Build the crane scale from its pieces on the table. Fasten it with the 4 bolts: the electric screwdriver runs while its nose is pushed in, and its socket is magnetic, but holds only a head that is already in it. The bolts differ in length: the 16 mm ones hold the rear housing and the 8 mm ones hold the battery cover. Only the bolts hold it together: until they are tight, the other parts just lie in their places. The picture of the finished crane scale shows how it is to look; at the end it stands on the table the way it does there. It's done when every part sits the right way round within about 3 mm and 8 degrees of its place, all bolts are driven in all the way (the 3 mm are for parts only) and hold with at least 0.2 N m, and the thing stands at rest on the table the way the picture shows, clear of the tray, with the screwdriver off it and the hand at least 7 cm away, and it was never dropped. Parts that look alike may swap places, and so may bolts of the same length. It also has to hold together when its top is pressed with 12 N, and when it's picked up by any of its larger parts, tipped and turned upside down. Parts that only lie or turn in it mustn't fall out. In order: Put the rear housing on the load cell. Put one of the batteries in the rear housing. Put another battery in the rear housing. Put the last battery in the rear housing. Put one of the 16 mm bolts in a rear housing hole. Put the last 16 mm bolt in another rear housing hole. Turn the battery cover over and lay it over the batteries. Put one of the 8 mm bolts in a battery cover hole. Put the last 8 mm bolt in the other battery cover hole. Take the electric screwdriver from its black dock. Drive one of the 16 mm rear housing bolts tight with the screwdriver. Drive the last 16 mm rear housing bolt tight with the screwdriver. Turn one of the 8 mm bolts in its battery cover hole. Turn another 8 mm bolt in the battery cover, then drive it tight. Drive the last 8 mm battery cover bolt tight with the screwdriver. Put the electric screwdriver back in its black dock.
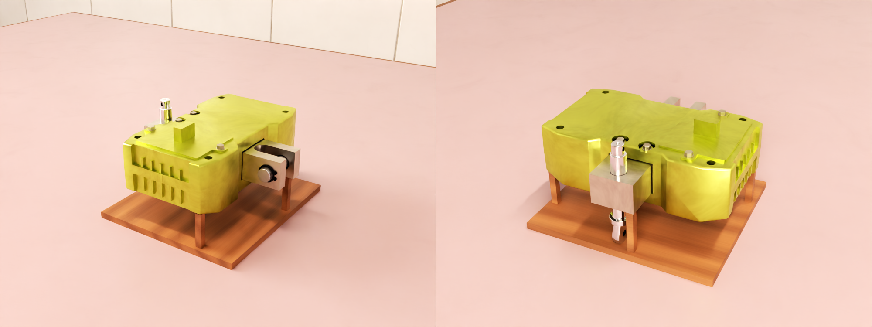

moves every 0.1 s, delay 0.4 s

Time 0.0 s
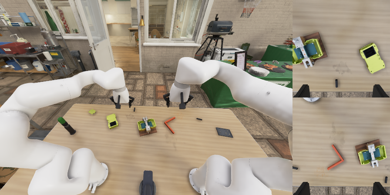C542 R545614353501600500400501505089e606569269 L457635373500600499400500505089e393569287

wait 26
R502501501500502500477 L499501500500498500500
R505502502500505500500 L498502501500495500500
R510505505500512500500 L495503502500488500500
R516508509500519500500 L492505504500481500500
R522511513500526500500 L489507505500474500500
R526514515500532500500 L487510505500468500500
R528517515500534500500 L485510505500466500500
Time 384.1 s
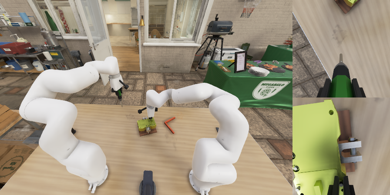C542 R508682383500600500496500600006e577576315 L442631407500600501454501411032e422567302

R501501499500551499500e496499498
R500501499500551499500
R500501500500551500500
R500501500500551500500
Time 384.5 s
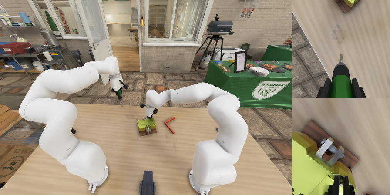C542 R508682384500600500565500576006e574575313 L442631408500600501454501411032e422567302

R500501500499552500500
R501501500500552500500
R500501500500551500500
R500501499500552500500
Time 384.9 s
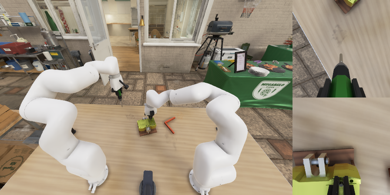C542 R508682384500600500600500510006e572575312 L442631408500600501454501411032e422567302

R500501499500551500500
R501501499500552500500
R501501500500551500500
R501501499499552500500
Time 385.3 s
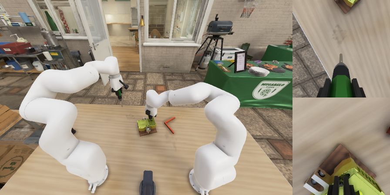C542 R508682384500600500578500437006e569574310 L442631408500600501454501411032e422567302

R501501499499545500500
R501501499499535499500
R501501499500521499500
R500499500
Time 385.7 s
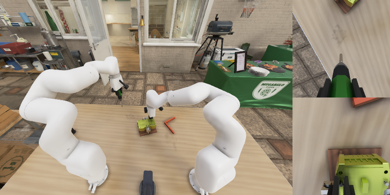C542 R509682384500600501512501401006e567574308 L442631407500600501454501411032e422567302

R500498500
hold
R500497500500500500500
hold
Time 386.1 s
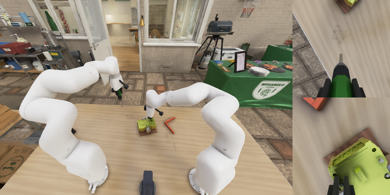C542 R509682384501600500461501408006e566574307 L442631407500600501454501411032e422567302

hold
hold
hold
hold
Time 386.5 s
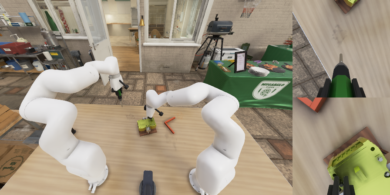C542 R509682384501600500459501409006e566574307 L442631407500600501454501411032e422567302

R499499501
R499501501500500500511
hold
hold
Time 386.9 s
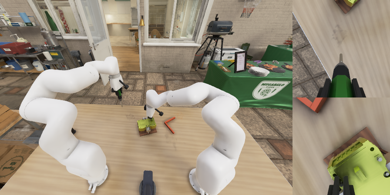C542 R509682384501600500460501409005e566574307 L442631407500600501454501411032e422567302

hold
hold
R500498500
R500494500
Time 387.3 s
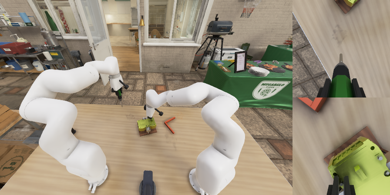C542 R508682384501600500460501409012e566574307 L442631407500600501454501411032e422567302

R500490500
R501489500
R501493500
R500497500
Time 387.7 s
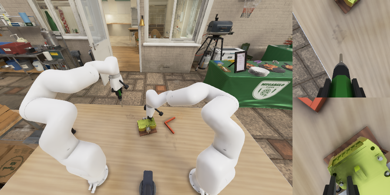C542 R509682384501600500460500409017e566574307 L442631407500600501454501411032e422567302

hold
R500500500
hold
hold
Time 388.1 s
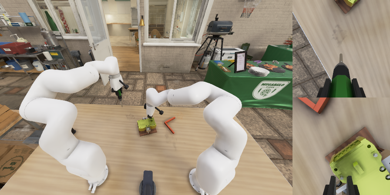C542 R509678384501600500460501409017e567573306 L442631407500600501454501411032e422567302

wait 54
R501498500 L503498499
R502496501500500500533 L508497498500501500500
R507491504 L518494495500503500500
R515486508 L528492491500505500500
R524483513 L538491487500506500500
R532483517 L544491485500507500500
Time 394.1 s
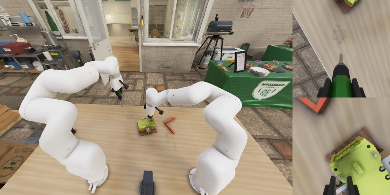C542 R509678384501600500460500408017e567573306 L442631407500600501454501411032e422567302

R538486519 L546494485500507501500
R542486521 L548498484500507500500
R542490520 L548503484500507500500
R543492521 L549504483500508500500
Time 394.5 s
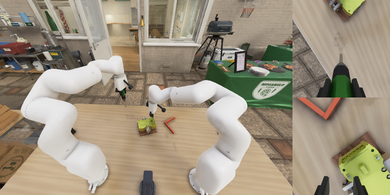C542 R515672387501600500460501409042e569572304 L453628404500600501449501414032e423567301

R544494523 L550505482500508500500
R542499523 L547506483500507500500
R539502522 L545510485500507500500
R537503519500500500500 L546514485500507500500
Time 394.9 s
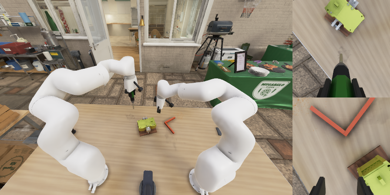C542 R532667395501600500460500408050e573570303 L473627397500600501440501420032e426567301

R525503513 L537515489500506500500
R517502510 L528515492500504499500
R508502504 L516512495500502499500
R504501502500500500500 L509507496
